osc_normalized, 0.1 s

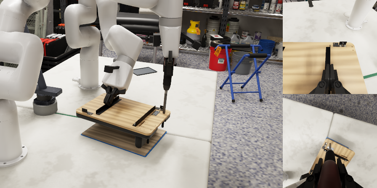R 522 -23 280, 4 1 -100, 26 -97 0, 33. L 307 -40 127, -16 -70 -70, -98 21 1, 1. Camera 670 -1010 610, -22 89 -40, 96 26 5

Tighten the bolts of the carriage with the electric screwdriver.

[0.000, 0.000, -0.013, 0.000, 0.000, 0.000, 1.00, 0.000, 0.000, 0.000, 0.000, 0.000, 0.000, 1.00]
